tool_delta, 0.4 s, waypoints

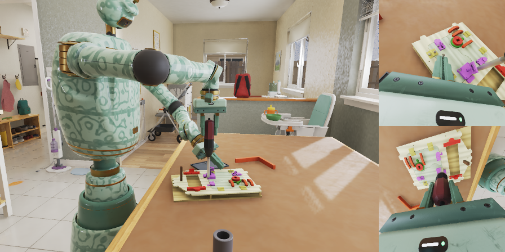R 72 203 877, 0 100 1, -99 1 -12, 34. L 130 361 951, 63 58 -51, -63 0 -78, 2. Base. Camera 410, 0 20 98, 100 0 0

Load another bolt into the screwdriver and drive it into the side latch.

R500500503499500500490 L491499515500500500498 B500500500
